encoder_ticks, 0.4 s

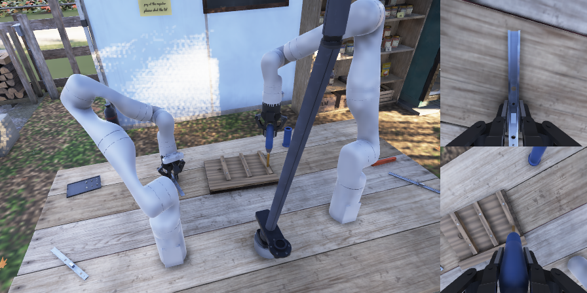R joints 12 15 -21 107 6 60 -64, 381 -151 987, 0 -1 -100, -46 -89 0, 32. L joints -32 58 -62 116 68 54 98, 450 288 785, 0 0 -100, -25 97 0, 15. Camera -545 268 1596, 81 -17 -56, -24 -97 -5
2185,2216,1806,3262,2122,2728,1324,32,1679,2706,1343,3363,2817,2660,3163,15

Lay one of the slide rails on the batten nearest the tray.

2185,2218,1806,3268,2122,2719,1324,22,1678,2704,1342,3362,2814,2662,3165,0
